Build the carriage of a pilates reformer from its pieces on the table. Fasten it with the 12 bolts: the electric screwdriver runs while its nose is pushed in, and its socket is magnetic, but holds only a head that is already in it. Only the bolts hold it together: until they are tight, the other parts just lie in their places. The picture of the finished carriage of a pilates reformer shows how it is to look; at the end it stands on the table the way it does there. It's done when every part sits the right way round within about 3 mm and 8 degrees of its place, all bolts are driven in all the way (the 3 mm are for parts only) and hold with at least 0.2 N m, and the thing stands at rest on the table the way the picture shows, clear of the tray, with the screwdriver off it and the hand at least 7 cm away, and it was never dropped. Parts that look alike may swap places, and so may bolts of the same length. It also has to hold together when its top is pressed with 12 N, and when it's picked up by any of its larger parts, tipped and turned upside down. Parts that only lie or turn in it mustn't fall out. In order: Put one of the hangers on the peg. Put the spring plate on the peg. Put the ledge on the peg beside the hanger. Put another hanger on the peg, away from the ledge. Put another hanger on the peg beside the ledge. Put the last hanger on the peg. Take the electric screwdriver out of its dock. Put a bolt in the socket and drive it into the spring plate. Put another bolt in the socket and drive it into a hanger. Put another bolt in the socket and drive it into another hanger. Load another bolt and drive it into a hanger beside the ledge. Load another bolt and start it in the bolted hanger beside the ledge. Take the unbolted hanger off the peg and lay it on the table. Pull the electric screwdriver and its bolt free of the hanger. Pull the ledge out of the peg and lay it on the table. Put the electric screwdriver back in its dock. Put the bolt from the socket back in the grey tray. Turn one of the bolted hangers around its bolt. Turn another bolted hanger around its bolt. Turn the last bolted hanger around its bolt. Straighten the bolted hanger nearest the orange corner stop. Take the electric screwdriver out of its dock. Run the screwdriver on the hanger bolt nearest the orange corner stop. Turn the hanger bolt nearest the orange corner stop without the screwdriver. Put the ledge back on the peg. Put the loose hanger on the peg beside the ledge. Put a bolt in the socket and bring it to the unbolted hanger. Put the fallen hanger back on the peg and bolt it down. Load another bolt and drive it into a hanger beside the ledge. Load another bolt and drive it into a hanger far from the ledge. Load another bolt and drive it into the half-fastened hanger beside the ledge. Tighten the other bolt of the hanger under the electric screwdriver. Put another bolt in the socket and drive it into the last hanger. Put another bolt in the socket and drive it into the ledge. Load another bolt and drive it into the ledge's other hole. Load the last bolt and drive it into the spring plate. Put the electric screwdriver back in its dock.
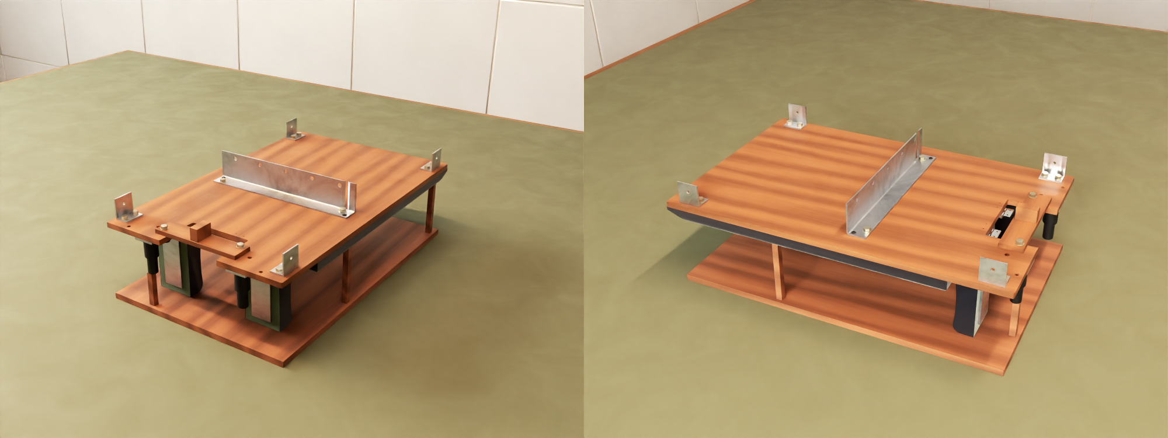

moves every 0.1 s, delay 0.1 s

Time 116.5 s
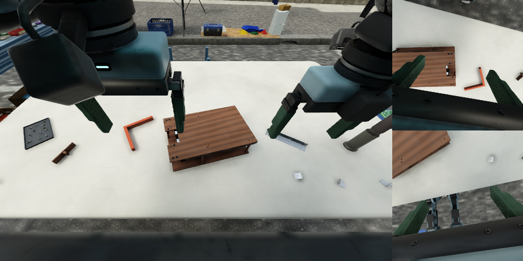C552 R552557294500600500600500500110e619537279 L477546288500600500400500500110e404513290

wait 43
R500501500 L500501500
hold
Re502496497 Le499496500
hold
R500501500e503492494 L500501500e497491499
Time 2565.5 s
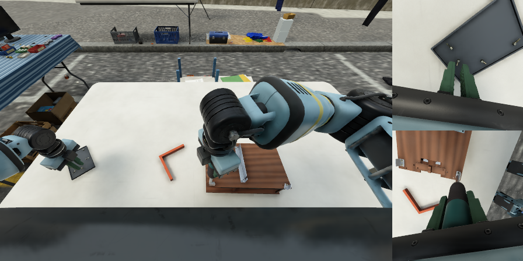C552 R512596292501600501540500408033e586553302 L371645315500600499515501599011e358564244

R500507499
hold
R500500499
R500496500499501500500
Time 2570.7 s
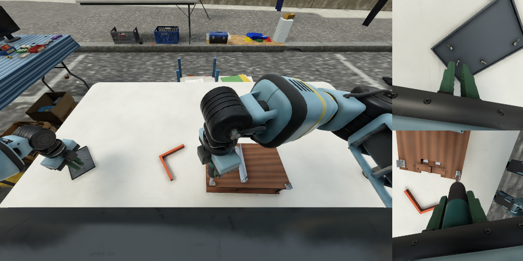C552 R512595292501600501539500408033e586551302 L371645315500600499515501599011e358564244

hold
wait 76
R500498500
R500496500
R501495500
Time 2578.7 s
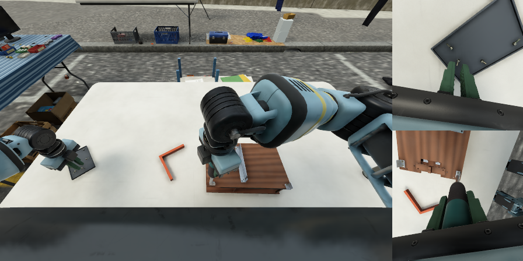C552 R512595292501600501539500408033e586551302 L371645315500600499515501599011e358564244

R503496500
R504498500
R505499500
R506499500
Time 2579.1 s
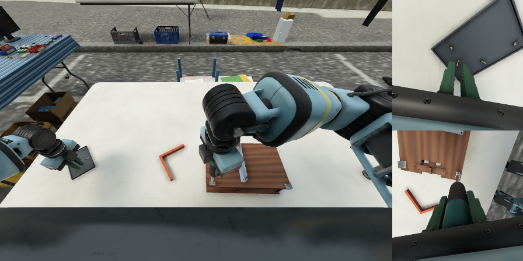C552 R513594292501600501539500408033e588551301 L371645315500600499515501599011e358564244

R505499500
R503500500
R501501500
R500502500
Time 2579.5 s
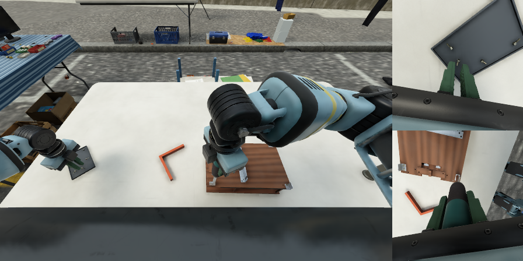C552 R515594292501600501539500408033e589551301 L371645315500600499515501599011e358564244

R500502500
R500502500
R500501500
R500501500
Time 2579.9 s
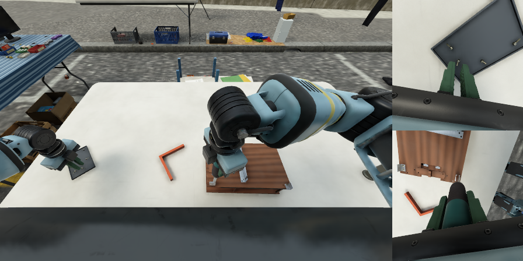C552 R515595292501600501539500408033e590551301 L371645315500600499515501599011e358564244

R500499500
hold
hold
hold
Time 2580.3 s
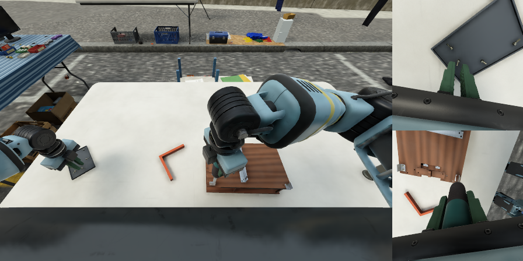C552 R515595292501600501539500408033e590552301 L371645315500600499515501599011e358564244

hold
hold
hold
hold
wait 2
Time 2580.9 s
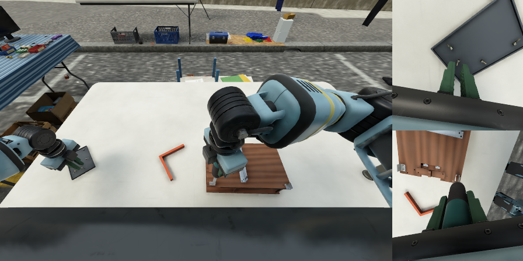C552 R515595292501600501539500408033e590552301 L371645315500600499515501599011e358564244

hold
hold
R500500500
R500503500
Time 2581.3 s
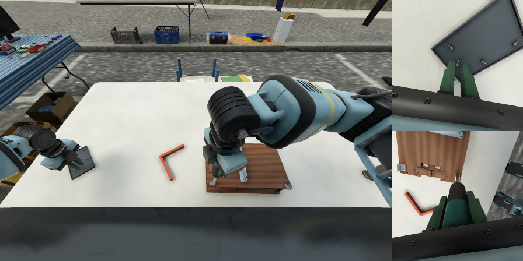C552 R515595292501600501539500408033e590552301 L371645315500600499515501599011e358564244

R500505500
hold
hold
R500500500
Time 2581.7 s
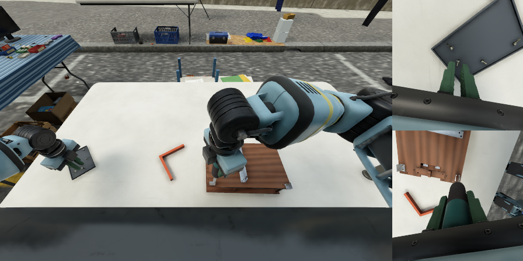C552 R515596292501600501539500408033e590552301 L371645316500600499515501599011e358564244

R500498500
hold
hold
hold
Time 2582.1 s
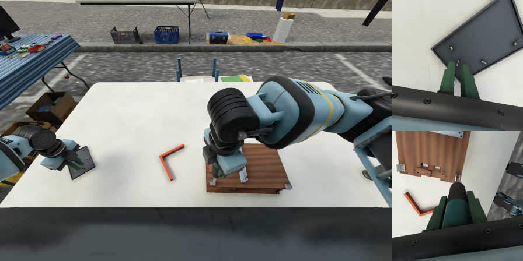C552 R515596292501600501539500408033e590552301 L371645315500600499515501599011e358564244

hold
hold
hold
hold
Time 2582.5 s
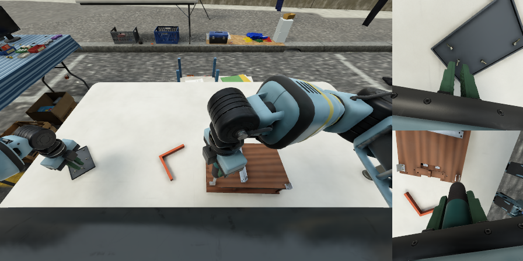C552 R515596292501600501539500408033e590552301 L371645315500600499515501599011e358564244

hold
hold
R500501500
R500506500
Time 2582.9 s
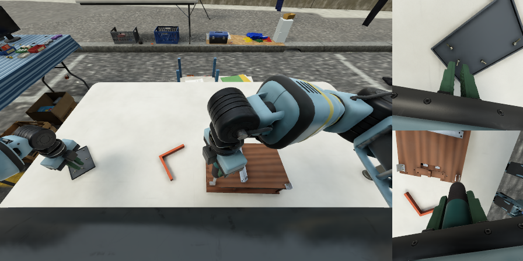C552 R515596292501600501539500408033e590552301 L371645315500600499515501599011e358564244

R500510500
hold
R500502500
R500499500499501500500
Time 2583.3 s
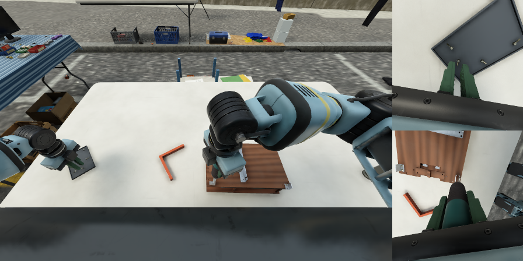C552 R515598292502600501539501408033e590553301 L371645316500600499515501599011e358564244

R500498500
R500498499
hold
hold
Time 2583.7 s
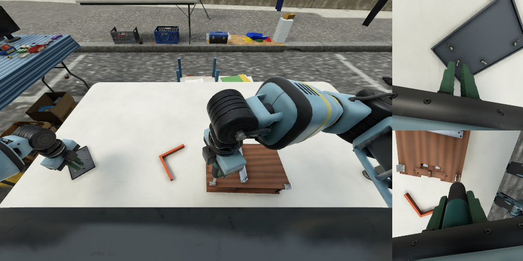C552 R515597292502600501538500407033e590552301 L371645315500600499515501599011e358564244

hold
hold
hold
Re499510499
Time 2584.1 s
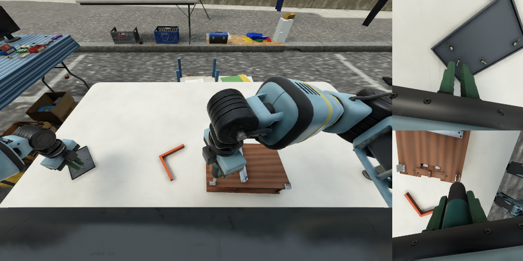C552 R515596292502600501538500407033e589552301 L371645315500600499515501599011e358564244

hold
R500499500
R500497500
hold
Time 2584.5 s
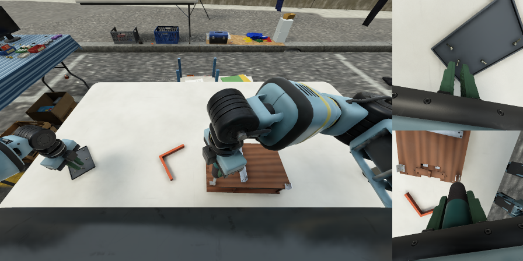C552 R515596292502600501538500407033e589554301 L371645315500600499515501599011e358564244

R500499499
hold
R500500499
hold
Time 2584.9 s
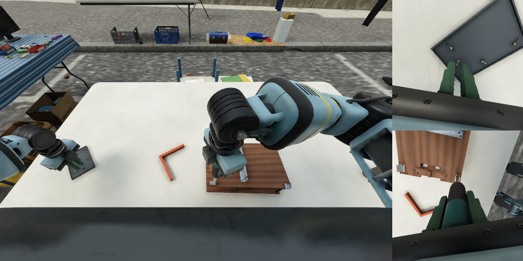C552 R515596292502600501538501407033e589554301 L371645315500600499515501599011e358564244

hold
hold
hold
hold
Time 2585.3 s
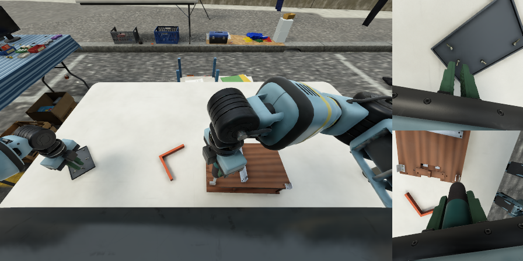C552 R515596292502600501538501407033e589554301 L371645315500600499515501599011e358564244

hold
hold
hold
Re499509499
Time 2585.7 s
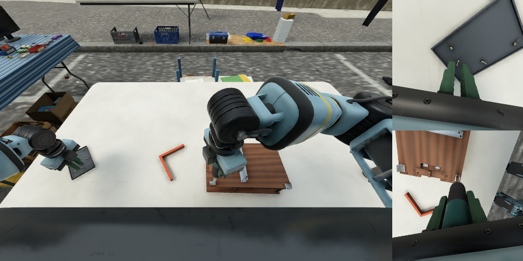C552 R515596292502600501538501407033e589554301 L371645315500600499515501599011e358564244

hold
R500505500
R499509500
hold
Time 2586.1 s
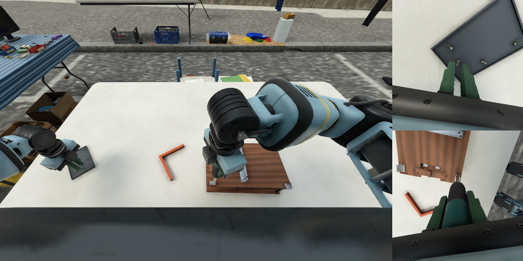C552 R515597292502600501538500407033e589557300 L371645315500600499515501599011e358564244

R500503500499501500500
R500500500
R500498500
R500498500
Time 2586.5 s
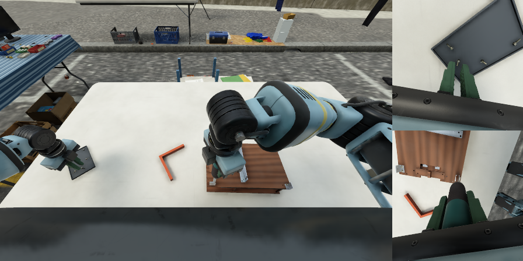C552 R515597292502600501537500407033e589557300 L371645315500600499515501599011e358564244

hold
R500499499
hold
hold
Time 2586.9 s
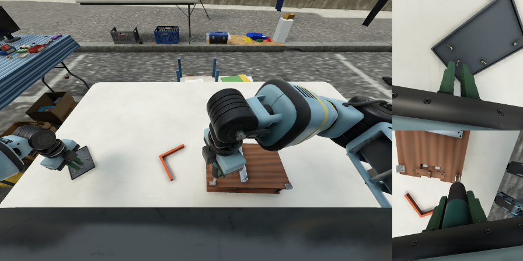C552 R515596292502600501537500407033e589556300 L371645315500600499515501599011e358564244

hold
Re500506499
hold
R500499500
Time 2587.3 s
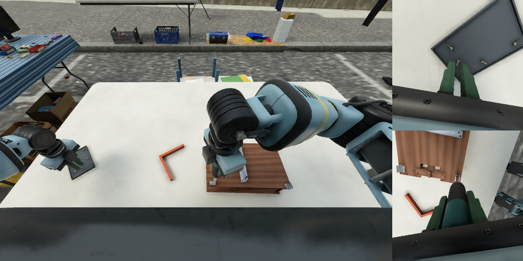C552 R515596292502600501537500407033e588558300 L371645315500600499515501599011e358564244

R500498500
hold
hold
hold
